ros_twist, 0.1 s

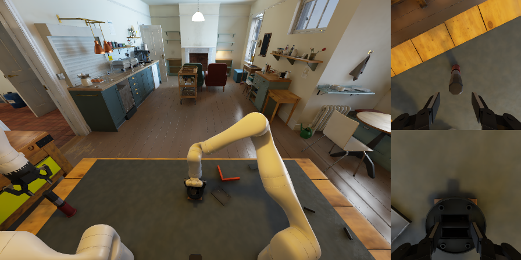R 396 4 55, -1 0 -100, 8 100 0, 54. L 271 731 276, 0 0 -100, 91 -42 0, 57. Camera -72 0 843, 82 0 -58, 0 -100 0

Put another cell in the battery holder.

right_twist: {linear: {x: 0.001, y: 0.000, z: 0.048}, angular: {x: 0.00, y: 0.00, z: 0.00}}
right_gripper: {position: 0.063}
left_twist: {linear: {x: 0.000, y: 0.000, z: 0.000}, angular: {x: 0.00, y: 0.00, z: 0.00}}
left_gripper: {position: 0.057}
